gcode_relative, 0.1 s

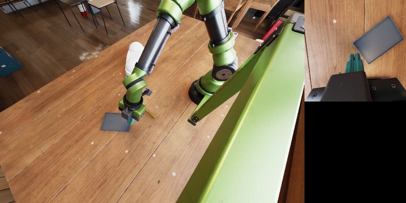R 188 404 76, 2 30 -95, 98 17 8, 2. Camera 21 451 527, 30 -36 -88, -77 -64 0

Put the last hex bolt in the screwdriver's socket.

G91 G1 X-9.3 Y-9.6 Z0.1 A-1.2 B-0.4 C7.3 S0.0
